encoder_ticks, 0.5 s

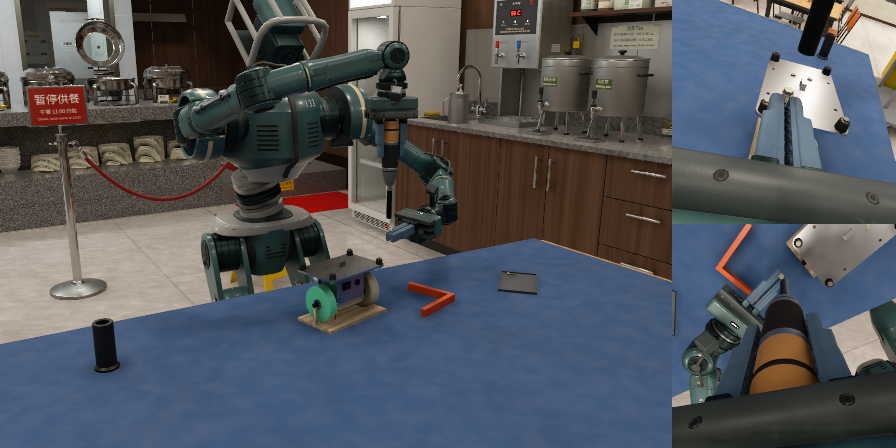R joints 108 -7 -82 66 -75 102 91, 431 104 373, 0 0 -100, -26 -97 0, 37. L joints 19 55 -41 106 -42 38 -88, 429 115 171, 26 -96 -13, -96 -26 3, 3. Torso joints 398. Base. Camera 1632 -723 590, -84 48 -26, 50 87 -1
3281,1974,1114,2803,1191,3213,3079,37,2264,2677,1581,3258,1572,2481,1047,3,398,0,0,2048

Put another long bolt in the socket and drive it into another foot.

3281,1973,1114,2803,1191,3212,3080,31,2251,2673,1589,3259,1575,2484,1022,3,398,0,0,2048
